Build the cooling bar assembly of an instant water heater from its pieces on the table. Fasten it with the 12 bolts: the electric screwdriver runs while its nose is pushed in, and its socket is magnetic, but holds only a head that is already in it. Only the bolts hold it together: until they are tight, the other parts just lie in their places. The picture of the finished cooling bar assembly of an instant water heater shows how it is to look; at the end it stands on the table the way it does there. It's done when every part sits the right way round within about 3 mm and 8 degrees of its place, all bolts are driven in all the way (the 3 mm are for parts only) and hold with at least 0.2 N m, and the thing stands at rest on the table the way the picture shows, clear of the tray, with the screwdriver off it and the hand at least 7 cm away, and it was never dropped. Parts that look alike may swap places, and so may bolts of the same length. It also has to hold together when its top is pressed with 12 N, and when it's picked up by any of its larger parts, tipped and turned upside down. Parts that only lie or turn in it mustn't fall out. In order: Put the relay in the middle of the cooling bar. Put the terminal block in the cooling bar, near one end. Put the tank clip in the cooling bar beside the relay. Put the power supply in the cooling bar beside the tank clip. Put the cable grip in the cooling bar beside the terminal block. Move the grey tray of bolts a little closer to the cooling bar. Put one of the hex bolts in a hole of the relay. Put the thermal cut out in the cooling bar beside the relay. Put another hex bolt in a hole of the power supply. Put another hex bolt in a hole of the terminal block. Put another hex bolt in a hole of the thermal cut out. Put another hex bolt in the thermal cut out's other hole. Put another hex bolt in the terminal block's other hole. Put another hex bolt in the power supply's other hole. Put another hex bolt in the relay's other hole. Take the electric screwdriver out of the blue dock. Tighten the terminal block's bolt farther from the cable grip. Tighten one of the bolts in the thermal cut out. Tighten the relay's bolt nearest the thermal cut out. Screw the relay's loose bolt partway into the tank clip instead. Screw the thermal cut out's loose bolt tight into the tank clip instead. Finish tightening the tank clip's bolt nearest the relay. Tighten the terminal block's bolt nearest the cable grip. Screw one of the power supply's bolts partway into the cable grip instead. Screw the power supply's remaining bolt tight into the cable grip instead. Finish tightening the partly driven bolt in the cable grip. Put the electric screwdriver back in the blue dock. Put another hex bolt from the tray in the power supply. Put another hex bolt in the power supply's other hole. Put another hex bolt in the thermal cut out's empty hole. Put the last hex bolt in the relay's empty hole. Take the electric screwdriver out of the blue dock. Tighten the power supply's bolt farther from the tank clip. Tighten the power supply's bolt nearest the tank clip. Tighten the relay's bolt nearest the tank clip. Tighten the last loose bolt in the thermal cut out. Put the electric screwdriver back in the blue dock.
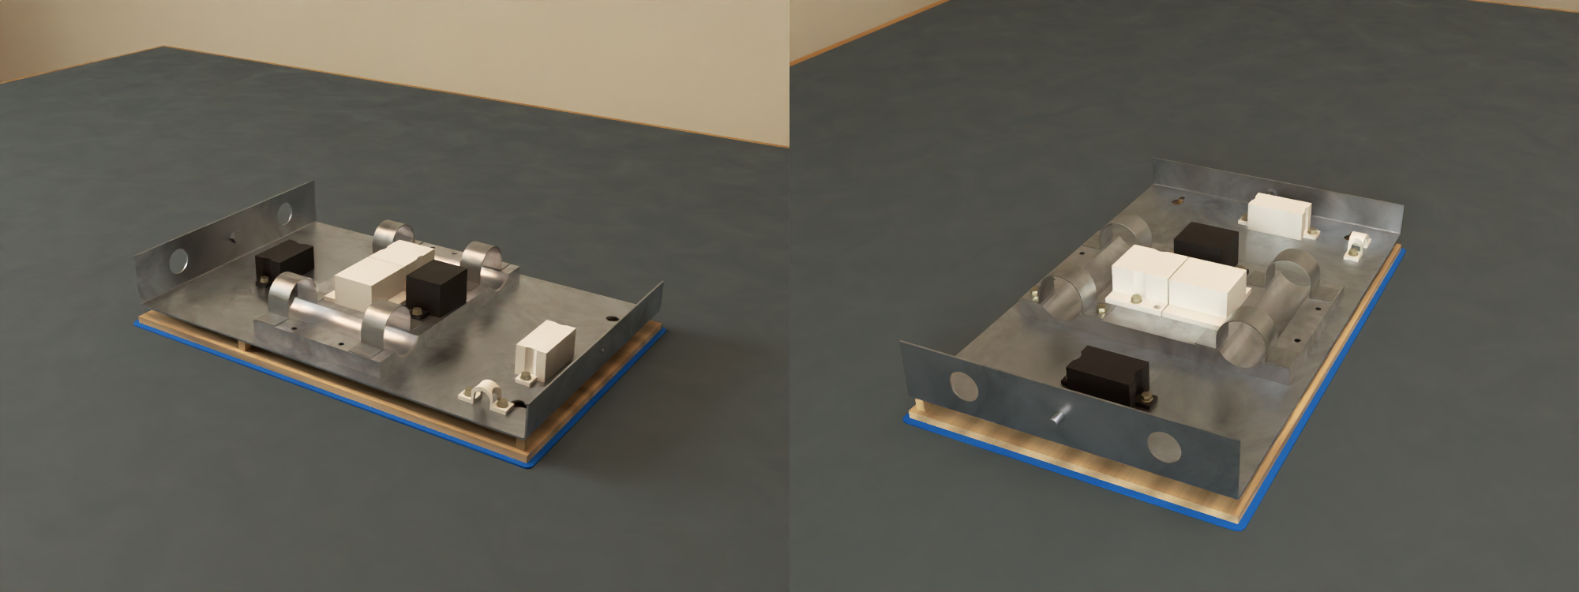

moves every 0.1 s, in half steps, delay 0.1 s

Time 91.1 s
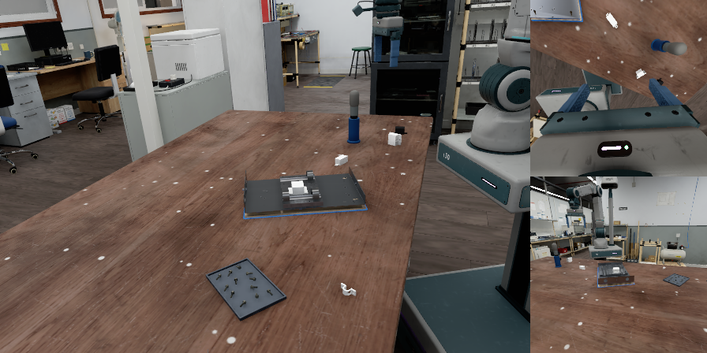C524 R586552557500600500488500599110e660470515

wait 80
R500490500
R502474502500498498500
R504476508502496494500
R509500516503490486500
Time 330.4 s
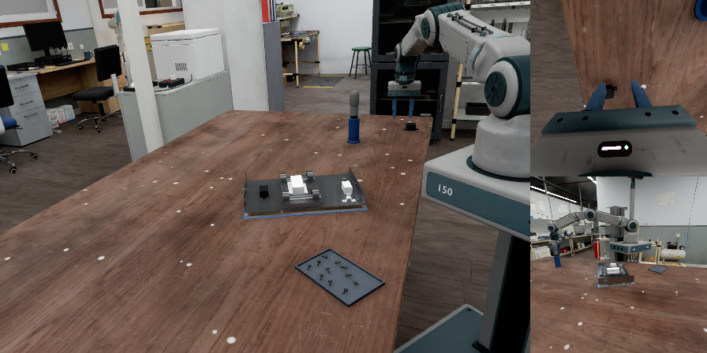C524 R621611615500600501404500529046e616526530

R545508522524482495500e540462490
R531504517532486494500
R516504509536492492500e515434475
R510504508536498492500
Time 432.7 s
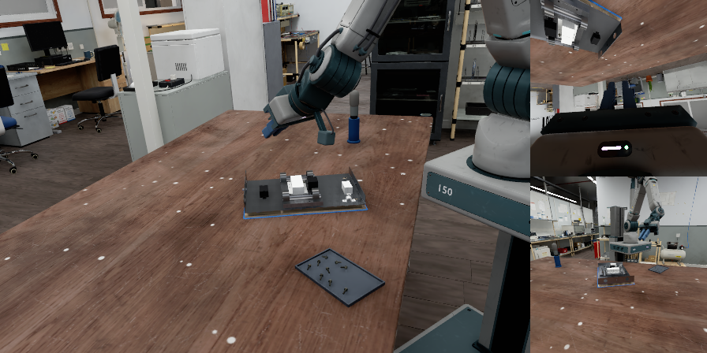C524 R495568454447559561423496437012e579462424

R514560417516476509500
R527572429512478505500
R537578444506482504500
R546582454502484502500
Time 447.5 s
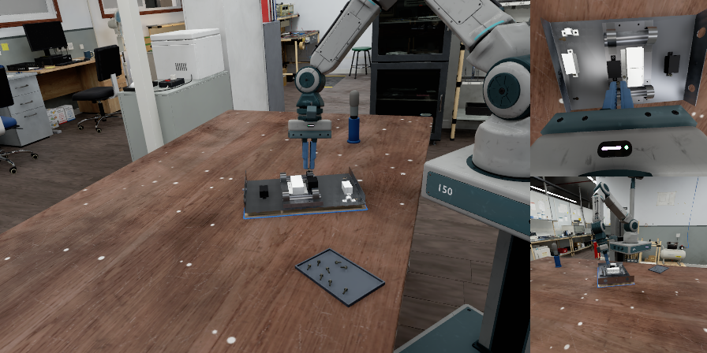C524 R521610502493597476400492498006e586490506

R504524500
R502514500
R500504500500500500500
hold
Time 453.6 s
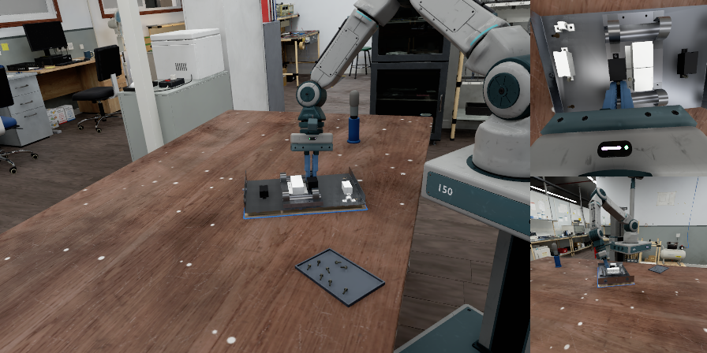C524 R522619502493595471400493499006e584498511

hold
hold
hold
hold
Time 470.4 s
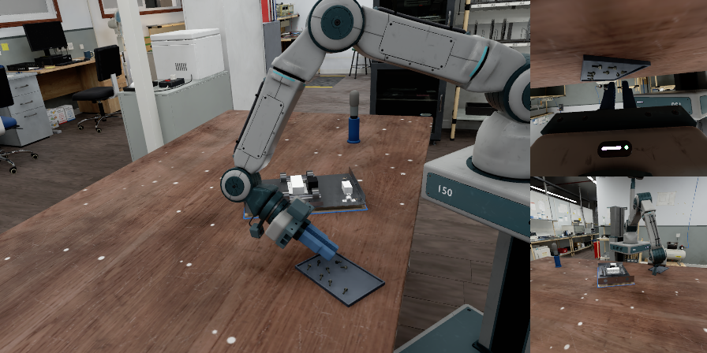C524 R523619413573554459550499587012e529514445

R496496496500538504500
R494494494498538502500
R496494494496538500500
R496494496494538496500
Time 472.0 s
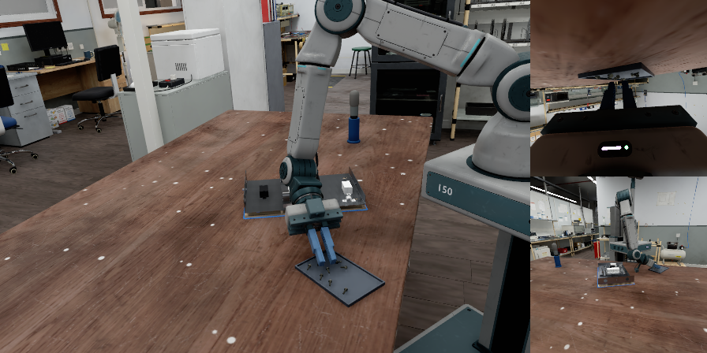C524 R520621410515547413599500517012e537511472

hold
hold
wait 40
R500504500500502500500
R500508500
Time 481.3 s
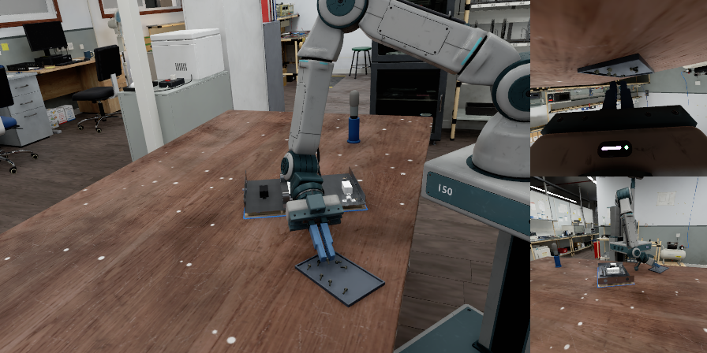C524 R520618410513548413599500515006e539507472

R502484552530502505500
R503490562536504504500
R503492564538504504500
R501492566538504502500
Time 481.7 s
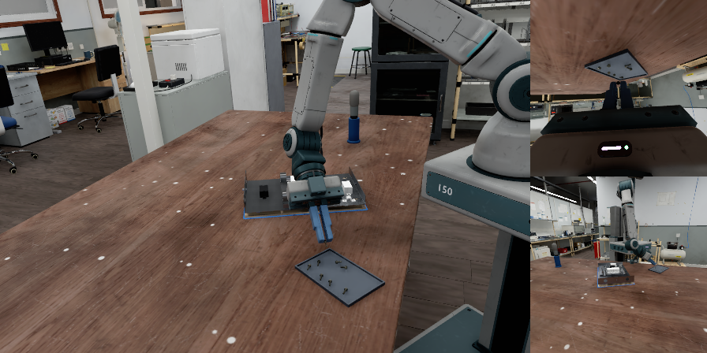C524 R520614420510565424599500513006e545494467

R501492566536502502500
R501494566538502502500
R503494566538504502500
R503494564538504502500
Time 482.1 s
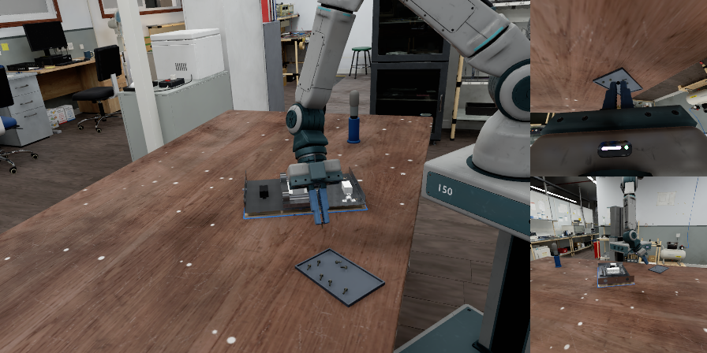C524 R520612434506583444599499510006e552483459

R501494566538502502500
R501494566538502502500
R503494566538504502500
R505494566538504502500
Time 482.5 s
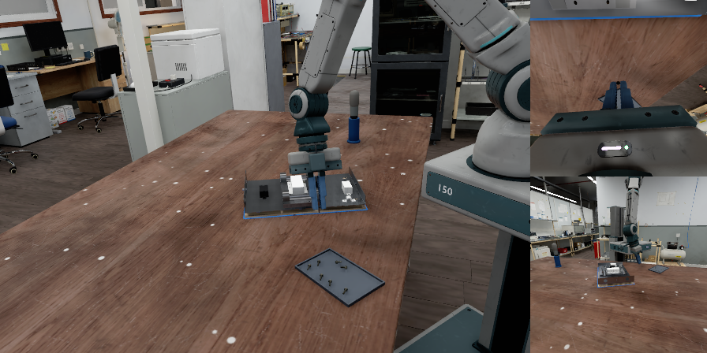C524 R521611448504595469600499508006e556477451

R503496568538504504500
R503496572538504504500
R504496576540504502500
R504494582540504502500
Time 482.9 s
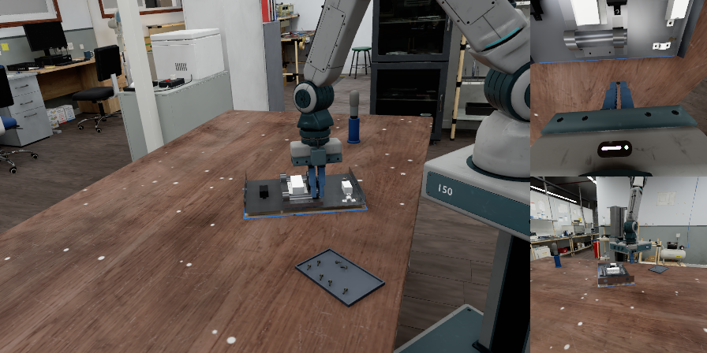C524 R521610463500600496600500504006e557475442

R502494584538502502500
R504500576530502501500
R503508562524502499500
R502518542516502499500
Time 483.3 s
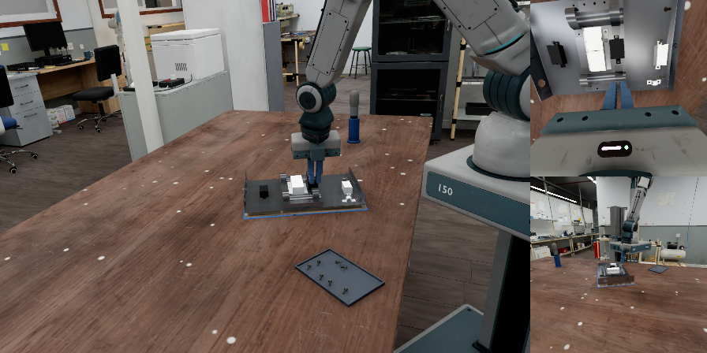C524 R522609480499598521600501502006e554477433

R501526526510500500500
R501528514
R498524506502500500500
R498514502
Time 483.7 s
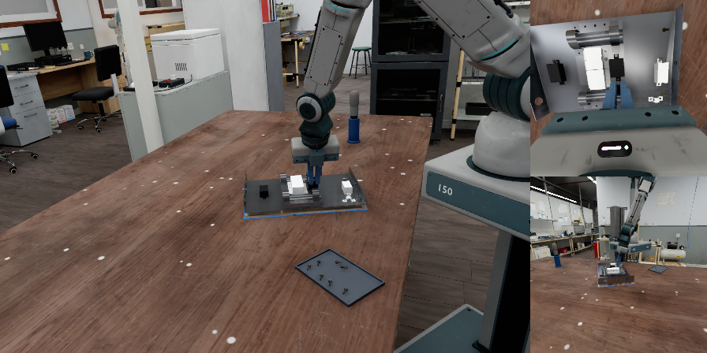C524 R522614486499596529600500502006e549483432

hold
hold
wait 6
R500502500
R500506502
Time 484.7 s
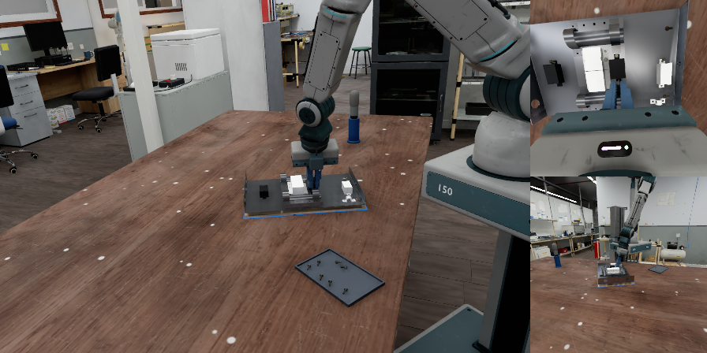C524 R522616487499596529600500501006e548484432

R500510502
R500510502
R500506500
R500504500
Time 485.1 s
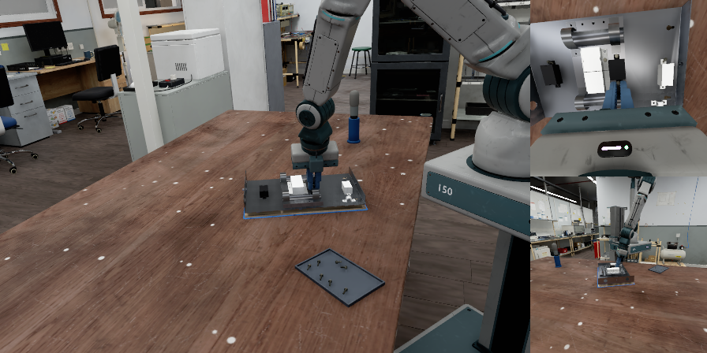C524 R522617487499596529600500501006e547485433

hold
hold
hold
R500502498
hold
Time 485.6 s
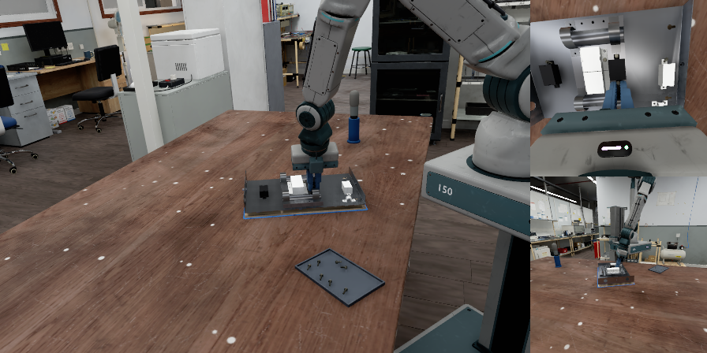C524 R522618487499596529600500501006e546485433

R500504500
R500504500
R500504500
R502504500
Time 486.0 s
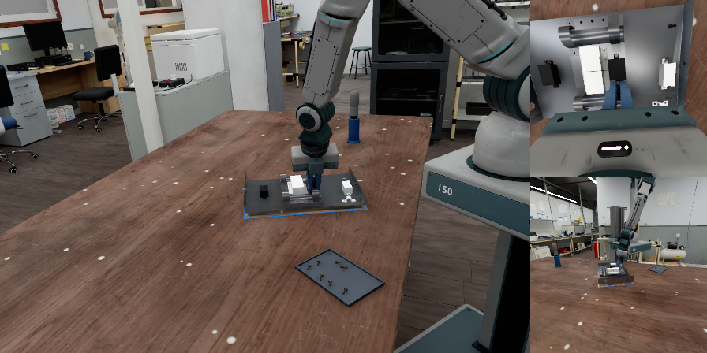C524 R522619487499596529600500501006e546486433

R502504502
hold
R500502502
hold
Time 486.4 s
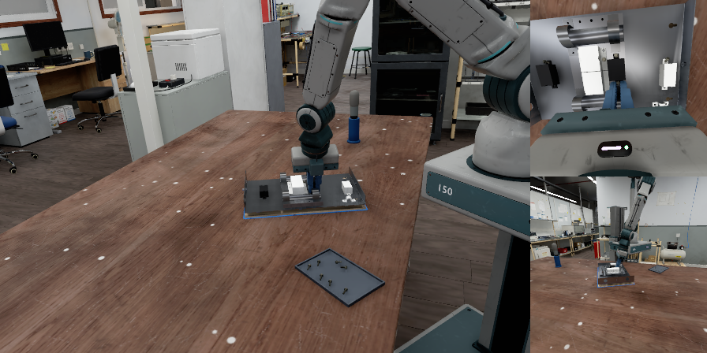C524 R522619487499596529600500501006e546486434

R498500504
R496500502
hold
R498502500
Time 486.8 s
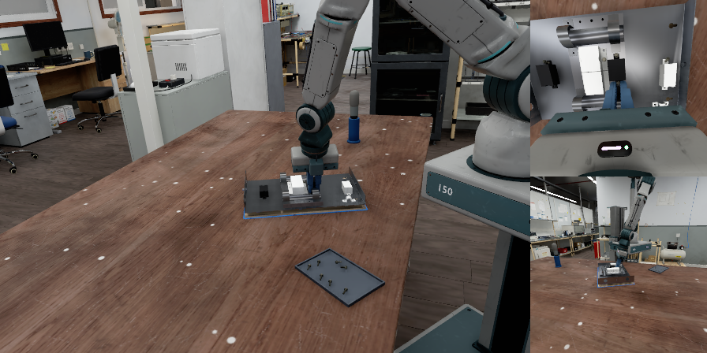C524 R522619487499596529600500501006e545486434

R498502498
R500502498
R502502498
hold
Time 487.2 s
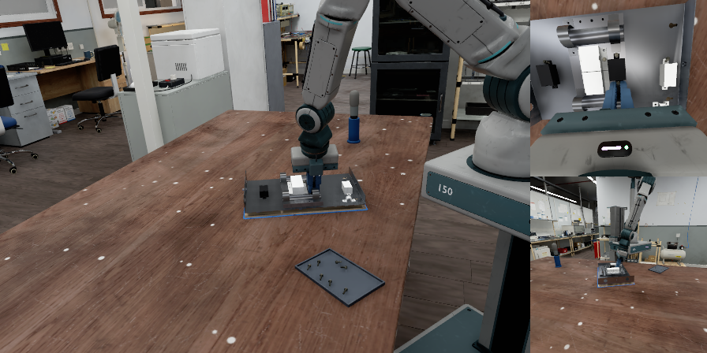C524 R522619487499596529600500501006e545486433

R502502500
hold
R500502500
hold
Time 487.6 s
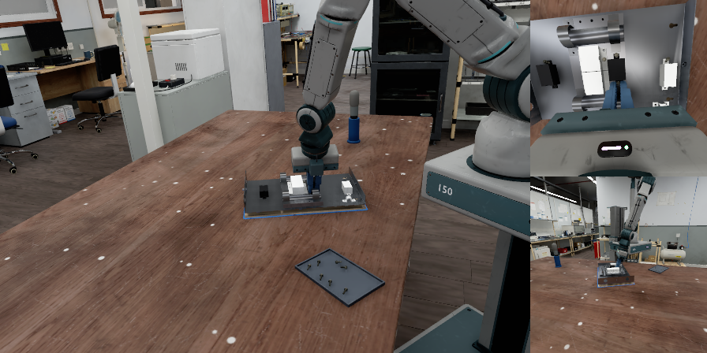C524 R522619487499596529600501501006e545486434

hold
hold
hold
hold
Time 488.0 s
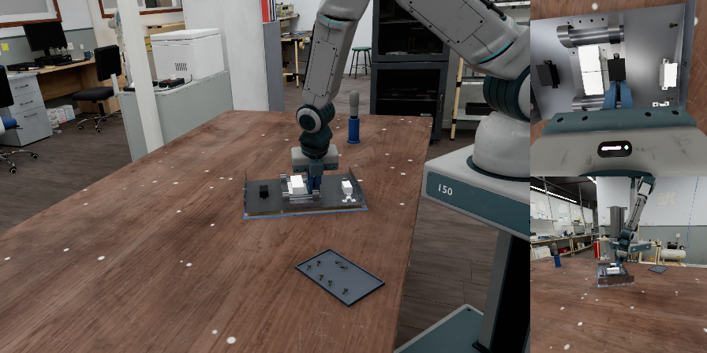C524 R522619487499596529600501501006e545486433

hold
hold
hold
hold
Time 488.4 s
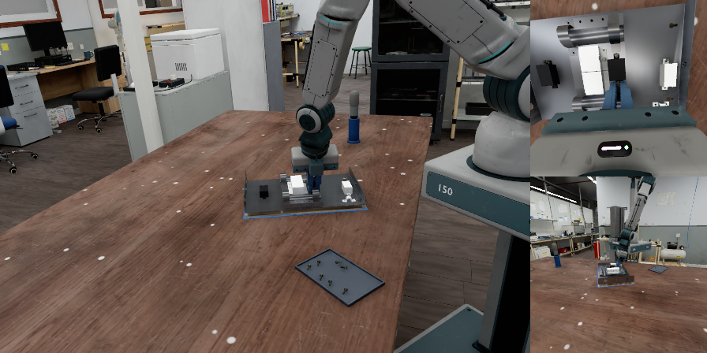C524 R522619487499596529600501501006e545486433

hold
hold
hold
hold
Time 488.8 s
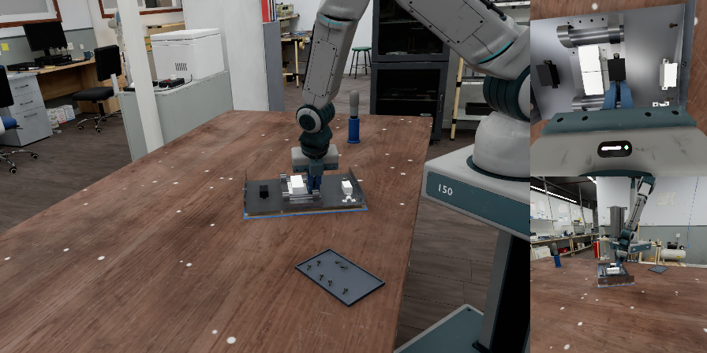C524 R522619487499596529600501501006e545486433

hold
hold
hold
hold
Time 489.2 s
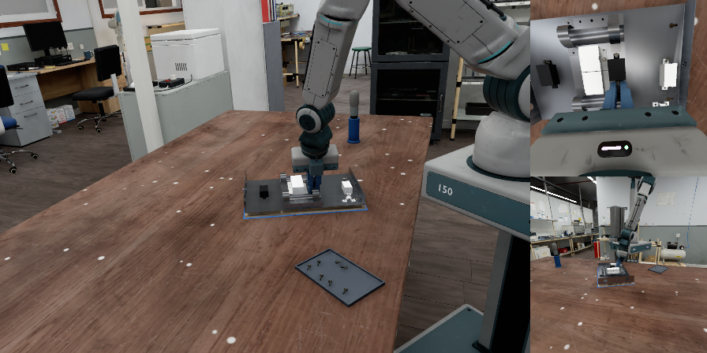C524 R522619487499596529600501501006e545486433

hold
hold
hold
hold
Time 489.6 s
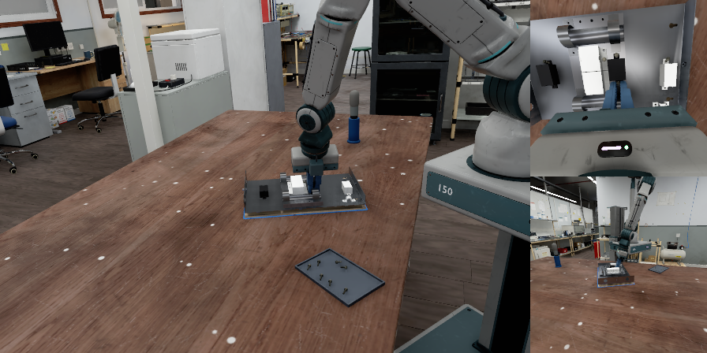C524 R522619487499596529600501501006e545486433

hold
hold
hold
hold
hold
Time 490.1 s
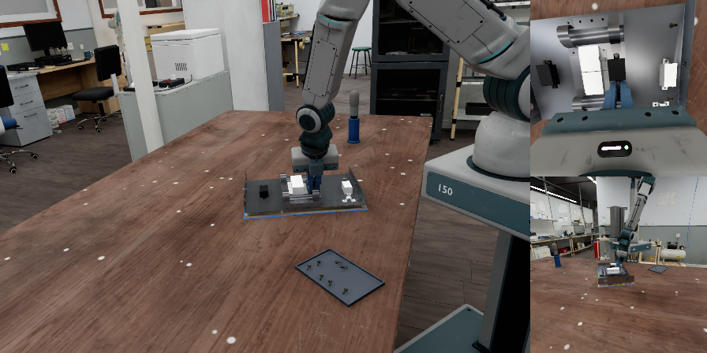C524 R522619487499596529600501501006e545486433

hold
hold
hold
hold
hold
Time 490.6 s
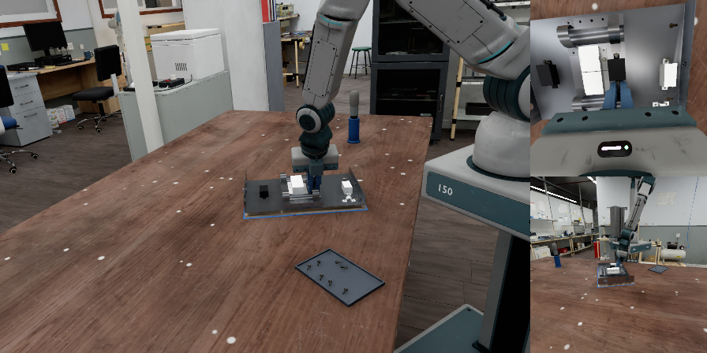C524 R522619487499596529600501501006e545486433

hold
hold
hold
hold
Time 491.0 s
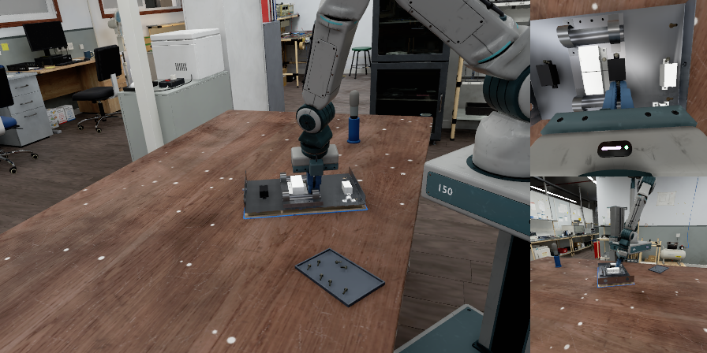C524 R522619487499596529600501501006e545486433

hold
hold
hold
hold
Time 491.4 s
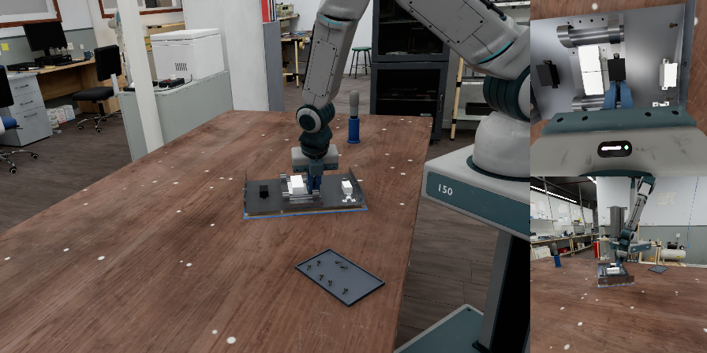C524 R522619487499596529600501501006e545486433

hold
hold
hold
hold
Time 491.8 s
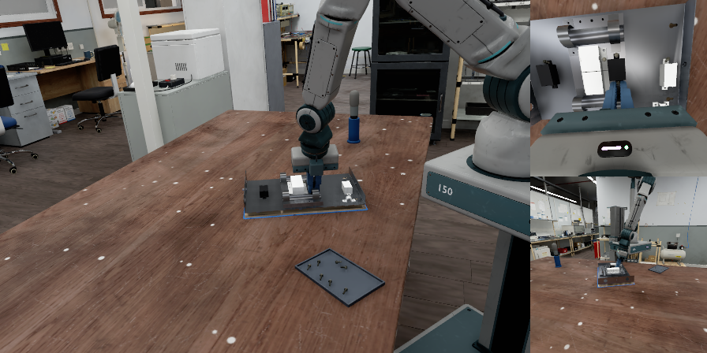C524 R522619487499596529600501501006e545486433

hold
hold
hold
hold
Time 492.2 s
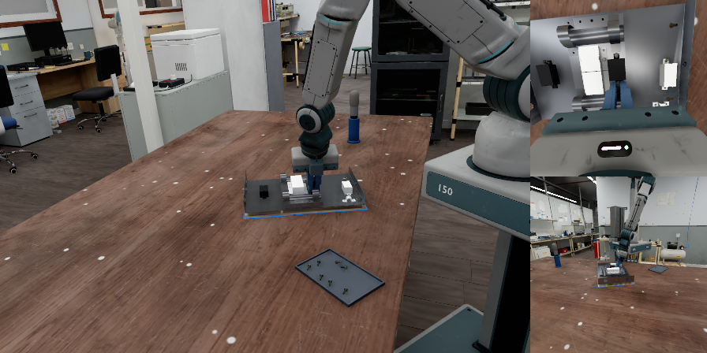C524 R522619487499596529600501501006e545486433

hold
hold
hold
hold
hold
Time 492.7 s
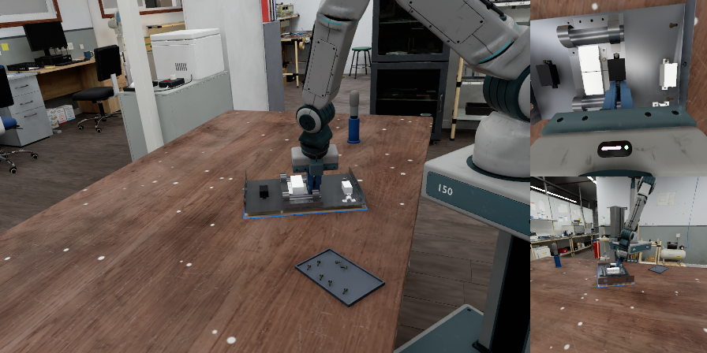C524 R522619487499596529600501501006e545486433

hold
hold
hold
hold
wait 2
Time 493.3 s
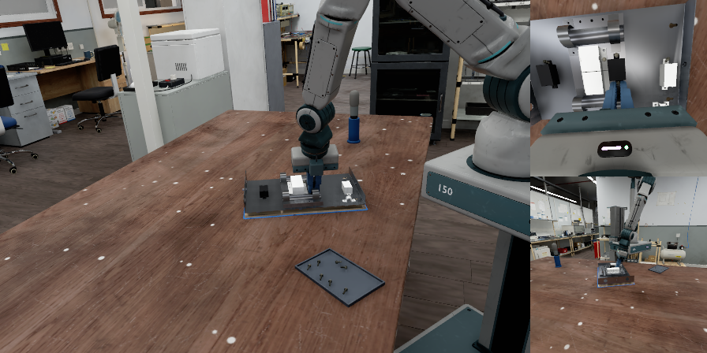C524 R522619487499596529600501501006e545486433

hold
hold
hold
hold
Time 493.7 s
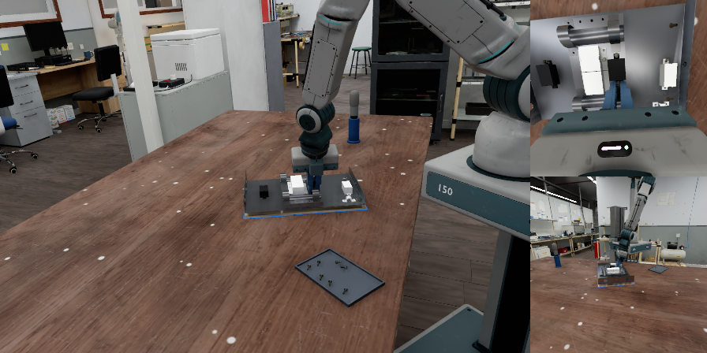C524 R522619487499596529600501501006e545486433

hold
hold
hold
hold
hold
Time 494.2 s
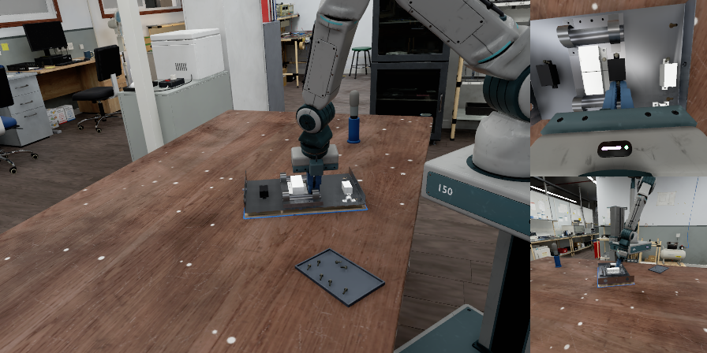C524 R522619487499596529600501501006e545486433

hold
hold
hold
hold
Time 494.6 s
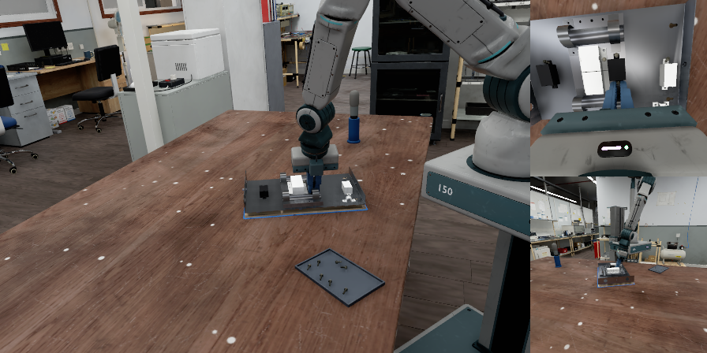C524 R522619487499596529600501501006e545486433

hold
hold
hold
hold
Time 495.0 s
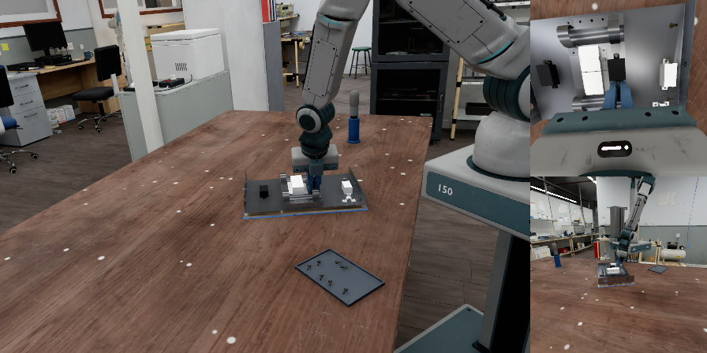C524 R522619487499596529600501501006e545486433

hold
hold
hold
hold
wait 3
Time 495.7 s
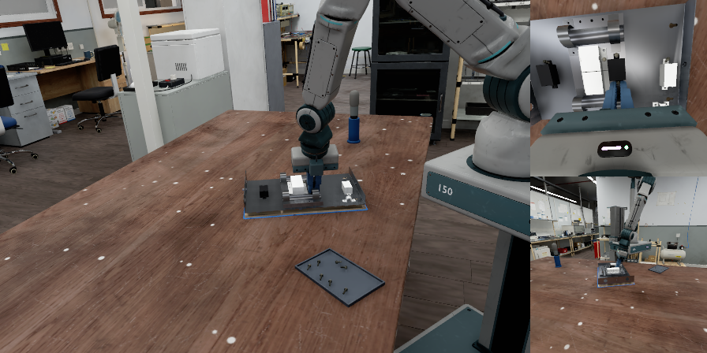C524 R522619487499596529600501501006e545486433

hold
hold
hold
hold
hold
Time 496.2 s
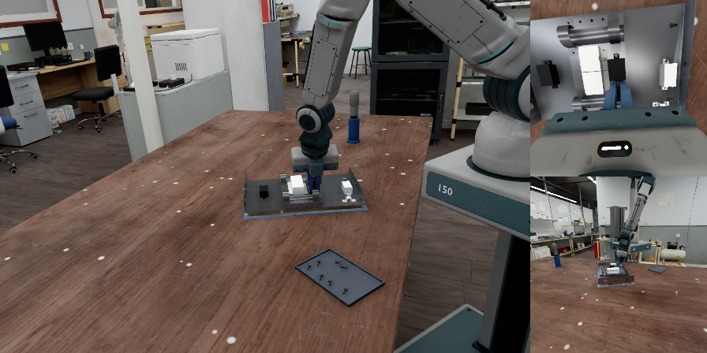C524 R522619487499596529600501501006e545486433

hold
hold
hold
R500500500
hold
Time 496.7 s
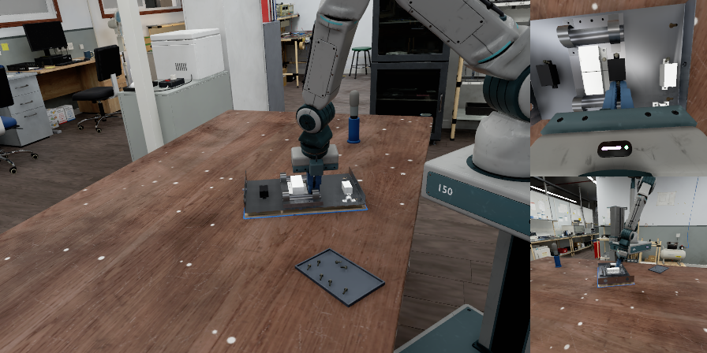C524 R522619487499596529600501501006e545486433

hold
hold
hold
hold
R500500500500500500506
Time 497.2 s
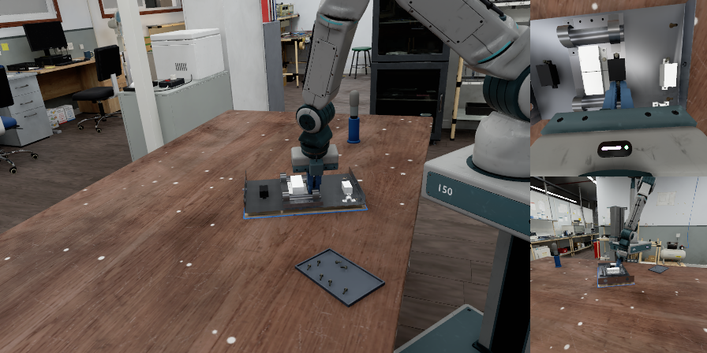C524 R522619487499596529600500501006e545486434

hold
hold
hold
R500498498
